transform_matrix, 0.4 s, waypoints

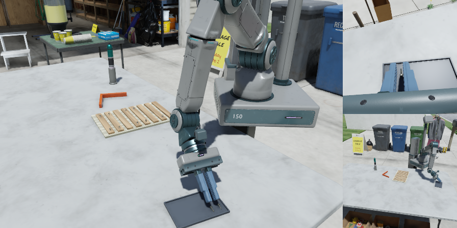R 532 -183 41, 71 33 -62, 42 -91 -1, 11. Base. Camera 1093 -254 556, -89 -5 -44, -6 100 0
matrix: 0.566 0.423 0.707 0.532 0.260 -0.906 0.334 -0.183 0.782 -0.005 -0.623 0.041; gripper: 0.011
base: 0.000 0.000 0.000

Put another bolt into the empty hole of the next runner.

matrix: 0.555 0.433 0.711 0.532 0.265 -0.901 0.343 -0.185 0.789 -0.002 -0.615 0.017
base: 0.000 0.000 -0.001
